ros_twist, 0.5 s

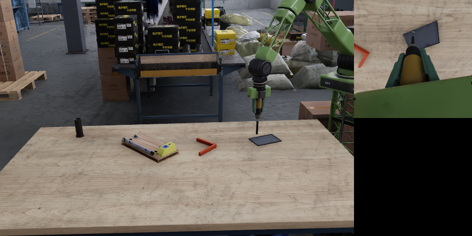R 892 4 160, 0 2 -100, -94 35 0, 34. Base. Camera 2242 1248 845, -52 -77 -37, -82 57 -3

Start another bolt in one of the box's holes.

twist: {linear: {x: 0.001, y: -0.004, z: -0.010}, angular: {x: 0.00, y: 0.00, z: -0.01}}
gripper: {position: 0.024}
cmd_vel: {linear: {x: 0.000, y: 0.000}, angular: {z: 0.000}}
